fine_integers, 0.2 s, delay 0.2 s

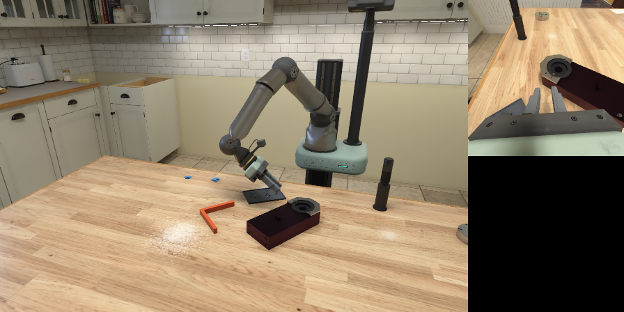R 560 -99 87, 2 79 -61, 100 4 8, 22. Base. Camera 1518 95 608, -87 -32 -38, -34 94 -2
55978,-9850,8666,-16290,-17569,-8831,2182,0,0,0

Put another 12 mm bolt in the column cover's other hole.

53817,-14460,7575,-18153,-20864,-4971,2182,0,-5,0
